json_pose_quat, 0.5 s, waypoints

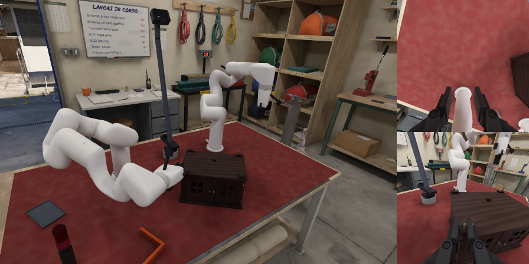R 422 -173 218, -56 81 -19, 81 58 12, 13. L 299 470 330, 0 0 -100, 50 -87 0, 40. Camera 1111 -556 762, -74 52 -42, 55 83 5
{"right": {"position": [0.422, -0.173, 0.218], "rotation": [0.546, -0.317, -0.702, -0.329], "gripper": 0.013}, "left": {"position": [0.299, 0.470, 0.330], "rotation": [0.000, -0.966, -0.260, -0.002], "gripper": 0.040}}

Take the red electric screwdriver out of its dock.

{"right": {"position": [0.437, -0.258, 0.229], "rotation": [0.489, -0.545, -0.661, -0.164]}}
